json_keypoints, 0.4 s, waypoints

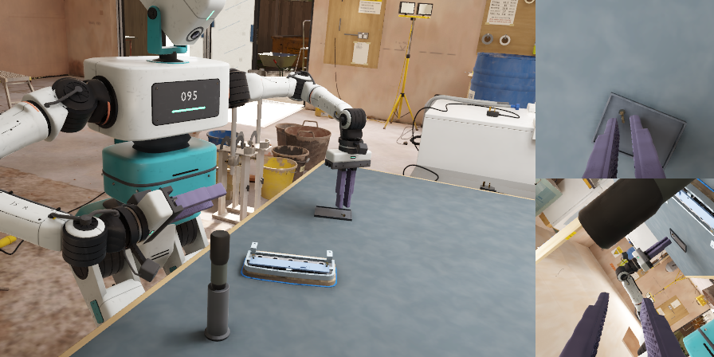R 394 -148 236, -1 100 2, -71 0 -71, 39. L 330 451 45, 1 0 -100, -45 -89 0, 15. Base. Camera 1008 -716 566, -61 72 -33, 75 66 6
{"right": {"points": [396.1, -268.3, 233.8, 415.4, -148.4, 257.1, 373.3, -148.2, 215.1]}, "left": {"points": [329.6, 450.9, 164.6, 322.4, 435.0, 44.6, 338.2, 466.4, 44.7]}, "base": [0.0, 0.0, 0.000]}

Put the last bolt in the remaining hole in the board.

{"right": {"points": [396.1, -268.4, 234.0, 415.4, -148.5, 257.2, 373.4, -148.3, 215.2]}, "left": {"points": [331.5, 452.9, 133.4, 323.8, 437.5, 13.4, 340.1, 468.6, 13.5]}}
